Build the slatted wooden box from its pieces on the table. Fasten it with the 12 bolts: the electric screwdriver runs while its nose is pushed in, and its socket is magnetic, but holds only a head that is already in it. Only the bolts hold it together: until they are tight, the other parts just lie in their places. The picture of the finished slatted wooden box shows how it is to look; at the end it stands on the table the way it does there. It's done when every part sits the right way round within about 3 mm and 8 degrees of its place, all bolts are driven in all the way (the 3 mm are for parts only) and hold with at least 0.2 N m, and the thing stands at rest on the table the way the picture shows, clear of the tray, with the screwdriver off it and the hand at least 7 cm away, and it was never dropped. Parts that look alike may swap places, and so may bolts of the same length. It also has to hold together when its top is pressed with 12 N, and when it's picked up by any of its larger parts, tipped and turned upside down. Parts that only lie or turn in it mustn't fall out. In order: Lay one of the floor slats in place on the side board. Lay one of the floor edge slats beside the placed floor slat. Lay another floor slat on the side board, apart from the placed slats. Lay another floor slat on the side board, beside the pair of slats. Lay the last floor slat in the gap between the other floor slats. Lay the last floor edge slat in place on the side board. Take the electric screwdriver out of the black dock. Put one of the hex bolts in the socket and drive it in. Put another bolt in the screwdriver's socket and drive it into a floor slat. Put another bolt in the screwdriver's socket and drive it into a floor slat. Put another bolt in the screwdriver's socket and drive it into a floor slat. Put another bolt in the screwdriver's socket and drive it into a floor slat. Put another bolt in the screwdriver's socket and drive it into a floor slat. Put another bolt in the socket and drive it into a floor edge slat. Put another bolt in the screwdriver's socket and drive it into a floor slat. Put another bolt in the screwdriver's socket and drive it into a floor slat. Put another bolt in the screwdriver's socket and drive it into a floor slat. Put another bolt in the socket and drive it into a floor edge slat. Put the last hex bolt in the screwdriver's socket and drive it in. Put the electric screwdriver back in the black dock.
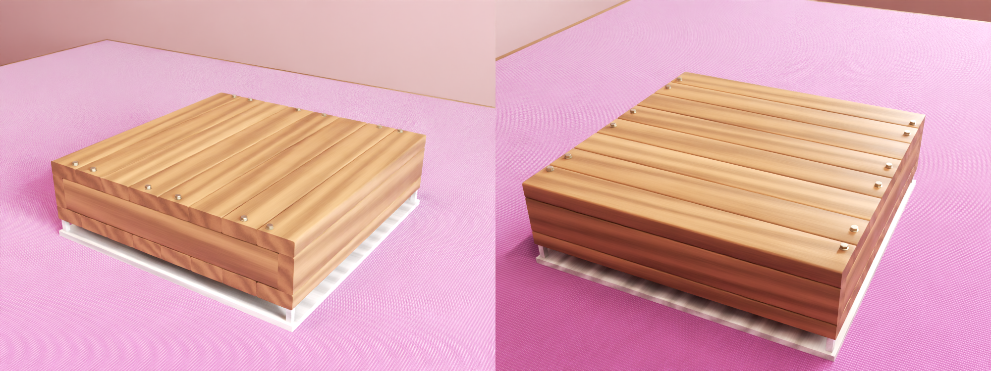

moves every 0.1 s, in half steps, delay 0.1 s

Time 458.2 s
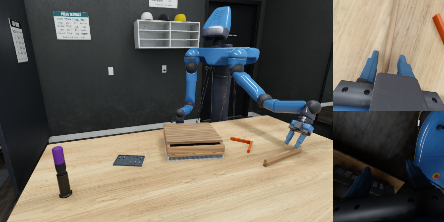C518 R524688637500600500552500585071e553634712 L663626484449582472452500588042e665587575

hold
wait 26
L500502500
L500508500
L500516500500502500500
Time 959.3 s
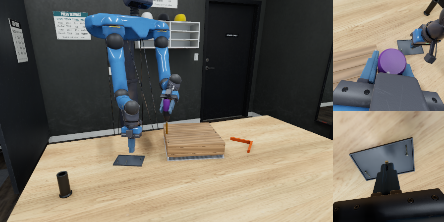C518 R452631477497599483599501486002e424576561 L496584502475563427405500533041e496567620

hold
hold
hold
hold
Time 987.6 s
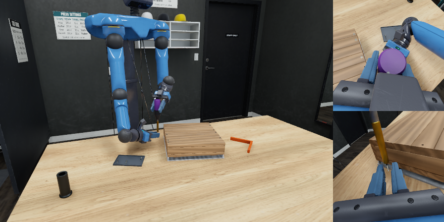C518 R484628527571526566568501427012e423574555 L482589522467563429409499542041e491576639

R497498497 L500494500
R492498494 L500490500
R484500485497500500500 L502482501
R473502473493496502500 L503466500500502500500
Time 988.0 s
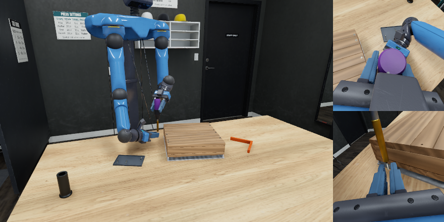C518 R483628526571526566568500427012e422573554 L482588522467563429409499542041e491576638

R466504462485492506500 L508452493500506500500
R465506454476490511500 L516440487500510500500
R464508448467486515500 L525438479500516500500
R464508443459480519500 L535452472498520499500
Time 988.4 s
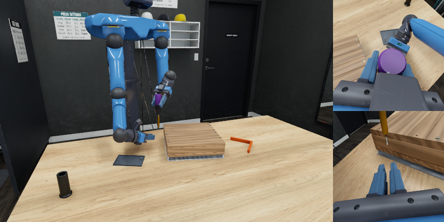C518 R475629517565540565573495431012e422570548 L484577520463563431412499547041e494572630

R465506441455478521500 L541472469498522499500
R467506442455480521500 L537496470500522500500
R465508441455480521500 L528512478500516500500
R465508441455480521500 L516520490501508498500
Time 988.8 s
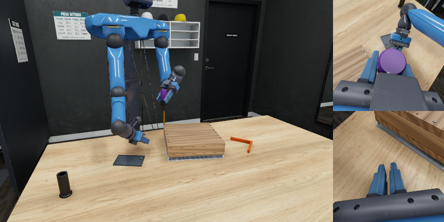C518 R467631504547568556584486447012e423569546 L492573513453563438420500561041e501566620

R465506441455480521500 L507520498501504498500
R464504440455480521500 L500512500
R463502437455480521500 L499506502
R463500437455480521500
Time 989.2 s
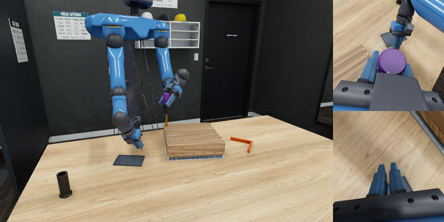C518 R458633488525592531594486468012e424569547 L494577512451563440422500563041e501566620

R463500437455480521500
R465500438455480521500
R465502441458480520500
R469504447461482517500
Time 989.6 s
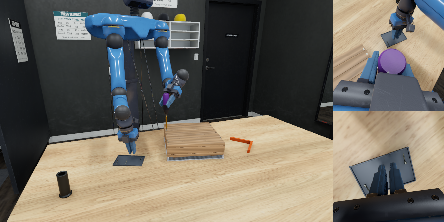C518 R451633476509599505599492485012e424571550 L494578512451563440422500563041e501566620

R474510453467486515500
R482518468477490510500
R489520481485494506500
R497520495
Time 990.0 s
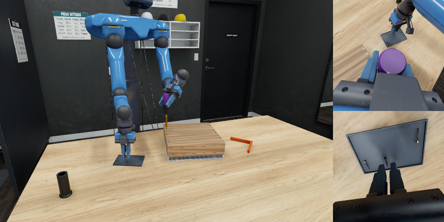C518 R446636467500599484600499496012e423572553 L494578512451563440422500563041e501566620

R499514502
hold
hold
hold
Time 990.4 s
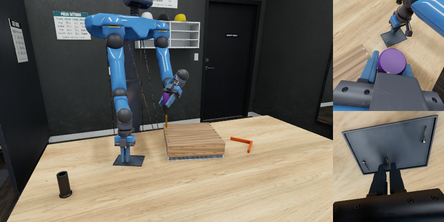C518 R446638467499598483600500496012e423572553 L494578512451563440422500563041e501566620

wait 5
R500500500
hold
hold
hold
hold
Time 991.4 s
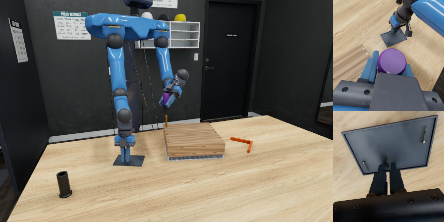C518 R446638467499599483600500496012e423572553 L494578512451563440422500563041e501566620

hold
hold
hold
hold
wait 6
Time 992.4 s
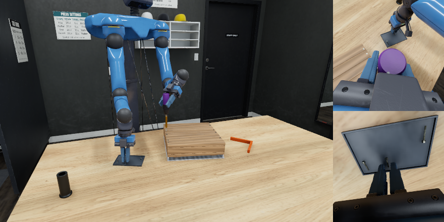C518 R446638467499599483600500496012e423572553 L494578512451563440422500563041e501566620

hold
hold
hold
hold
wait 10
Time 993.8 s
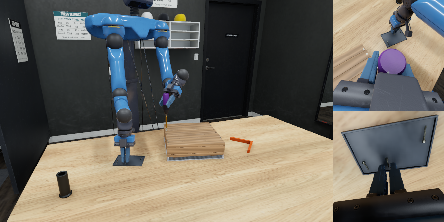C518 R446638467499599483600500496012e423572553 L494578512451563440422500563041e501566620

hold
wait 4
R499504502 L500502500
R499508502 L500504500
R500510500 L500506500
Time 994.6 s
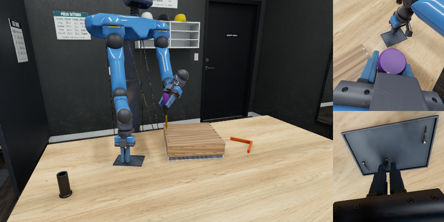C518 R446639467499599483600500496012e423572553 L494578512451563440422500563041e501566620

R500510500 L499504502
R499508502 L499504502
R497506500 L499504502
L499504502
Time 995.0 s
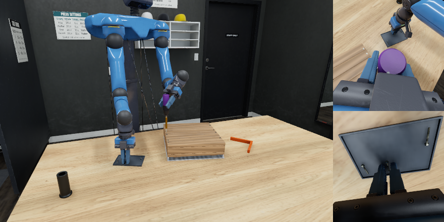C518 R446641467499598483600500496012e424572553 L494579512451563440422500563041e501566620

L499504502500500500500
R500502500
hold
hold
hold
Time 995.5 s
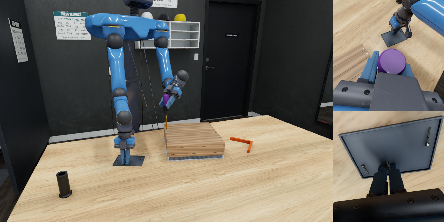C518 R446641467499598483600500496012e424572553 L494579512452563439422501563041e501566620

hold
hold
hold
hold
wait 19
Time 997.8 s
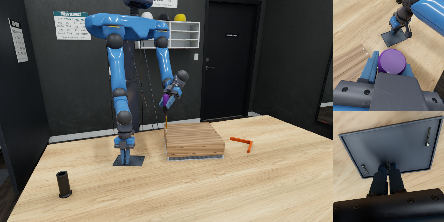C518 R446641467499599483600500496012e424572553 L494580512451563440422500563041e501566620

hold
hold
hold
hold
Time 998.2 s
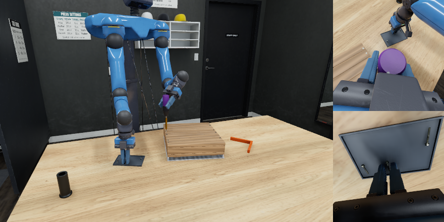C518 R446641467499599483600500496012e424572553 L494580512451563440422500563041e501566620

L501494498
L501488498
L500488500
L497494500
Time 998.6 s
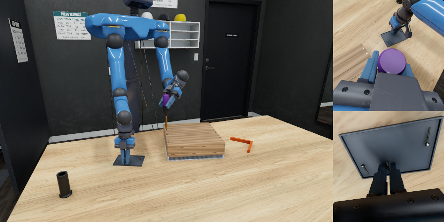C518 R446641467499599483600500496012e424572553 L494578512451563440422500563041e501566620

hold
L500502500
L500504500
L500504500
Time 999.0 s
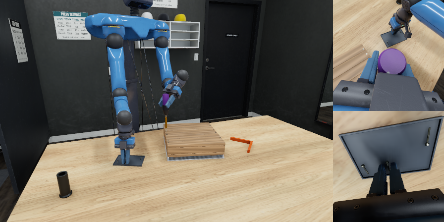C518 R446641467499599483600500496012e424572553 L493579512451563440422500563041e501566620

L499502502
L499504502
L500504500
hold
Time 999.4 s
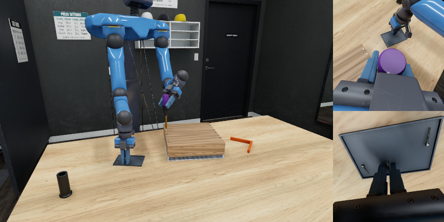C518 R446641467499598483600500496012e424572553 L493579512451563439422501563041e501566620

hold
L500504500
hold
hold
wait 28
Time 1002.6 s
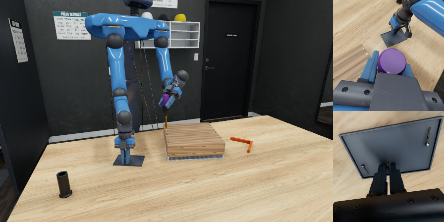C518 R446641467499598483600500496012e424572553 L493579512451563439422500563041e501566620

hold
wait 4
L500498500
L500492500
L500492500
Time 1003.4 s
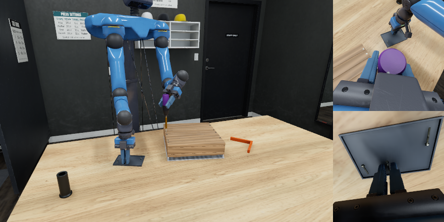C518 R446641467499599483600500496012e424572553 L493579512451563440422500563041e501566620

hold
L499498502
L500500500
L500502500
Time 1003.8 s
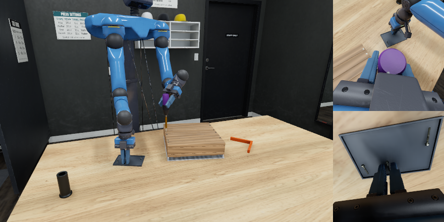C518 R446641467499599483600500496012e424572553 L493578512451563440422500563041e501566620

L500504500
hold
L500502500
hold
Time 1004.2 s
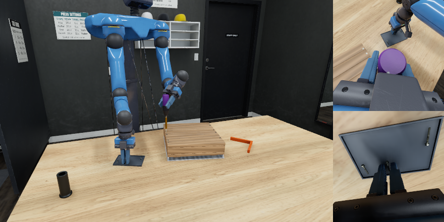C518 R446641467499599483600500496012e424572553 L493579512451563440422500563041e501566620

L499500502
hold
L500498500
hold
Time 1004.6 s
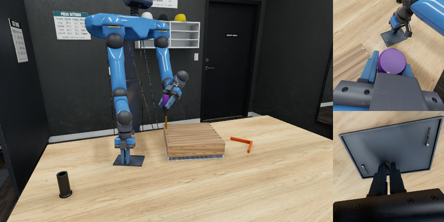C518 R446641467499599483600500496012e424572553 L493580512451563440422500563041e501566620

hold
hold
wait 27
R500502500500500500497
L499504502
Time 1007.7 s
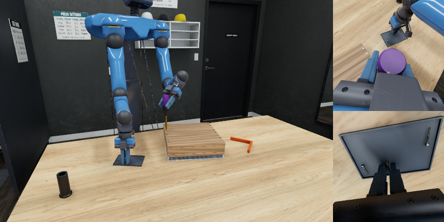C518 R446641467499599483600500496011e424572553 L493580512451563440422500563041e501566620

L499510502
R500502500500500500497 L502514501
L502514501
R500502500500500500497 L502510501
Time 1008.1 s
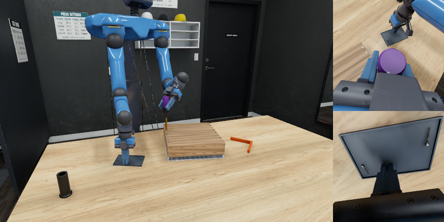C518 R446641467499599483600500496002e424572553 L494583512451563440422500563041e501567621

L500506500
L499506502
R498502499500500500505 L500508500
L500510500
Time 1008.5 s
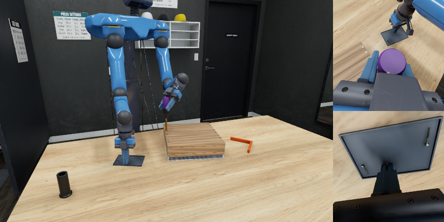C518 R446641467499599483600500496002e424572552 L494583512451563439422500563041e501567621

L500510500
R500494500 L500510500
R500484500 L500510500
R501468498
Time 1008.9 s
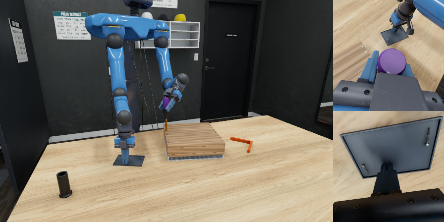C518 R446639467499599483600500496002e423572553 L494584512451563439422500563041e501567621

R501458498
R501462498
R500472500 L500510500
R500486500
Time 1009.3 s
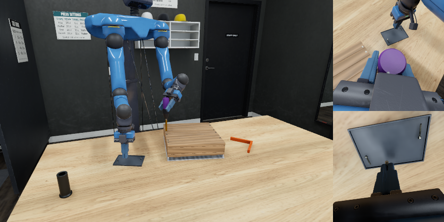C518 R446631467499599483600500496002e423573553 L494584512451563439422500563041e501567622

hold
L500510500
hold
hold
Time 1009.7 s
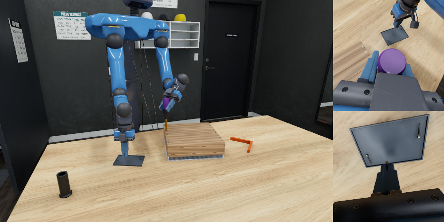C518 R446631467499599483600500496002e423573553 L494584512451563439422500563041e501567622

hold
hold
hold
hold
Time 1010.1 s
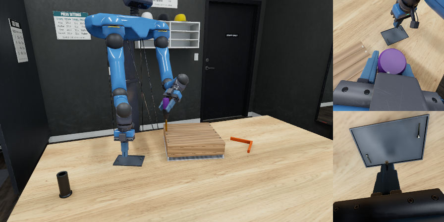C518 R446631467499599483600500496002e423573553 L494584512451563439422500563041e501567622

hold
hold
hold
hold
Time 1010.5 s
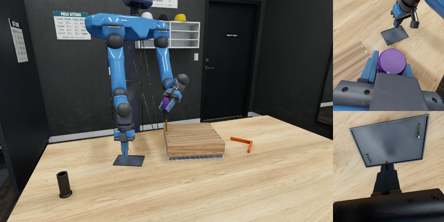C518 R446631467499599483600500496002e423573553 L494584512451563439422500563041e501567622

hold
hold
hold
hold
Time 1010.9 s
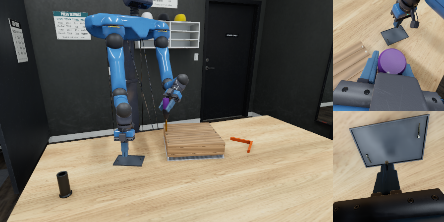C518 R446631467499599483600500496002e423573553 L494584512451563439422500563041e501567622

hold
hold
hold
hold
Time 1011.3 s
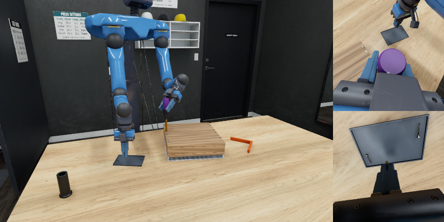C518 R446631467499599483600500496002e423573553 L494584512451563439422500563041e501567622

hold
hold
hold
L500506500
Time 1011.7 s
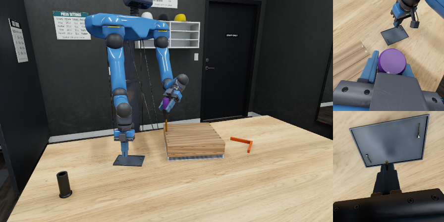C518 R446631467499599483600500496002e423573553 L494584512451563439422500563041e501567622

hold
hold
hold
hold
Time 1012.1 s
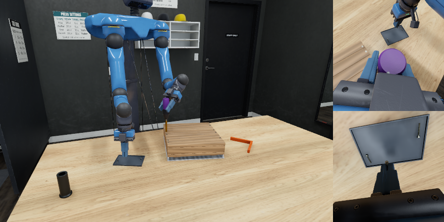C518 R446631467499599483600500496002e423573553 L494585512451563440422500563041e501567622

hold
hold
hold
hold
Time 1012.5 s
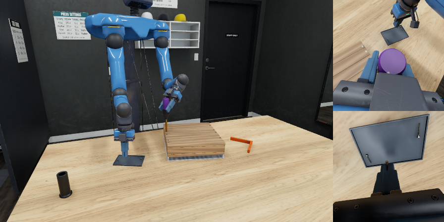C518 R446631467499599483600500496002e423573553 L494585512451563440422500563041e501567622

hold
hold
hold
hold
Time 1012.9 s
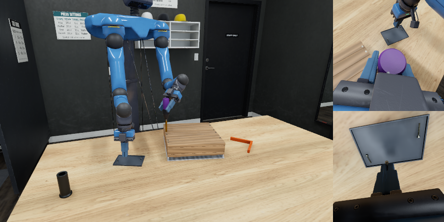C518 R446631467499599483600500496002e423573553 L494585512451563440422500563041e501567622

hold
hold
hold
hold
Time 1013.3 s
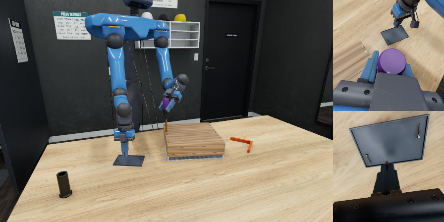C518 R446631467499599483600500496002e423573553 L494585512451563440422500563041e501567622

hold
hold
hold
hold
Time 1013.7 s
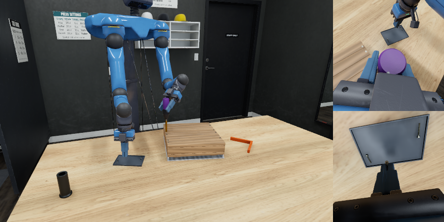C518 R446631467499599483600500496002e423573553 L494585512451563440422500563041e501567622

hold
hold
hold
hold
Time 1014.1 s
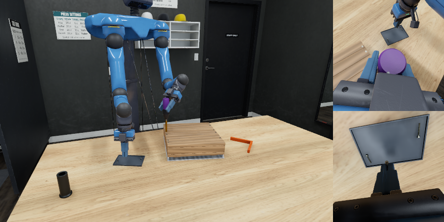C518 R446631467499599483600500496002e423573553 L494585512451563440422500563041e501567622

hold
hold
hold
hold
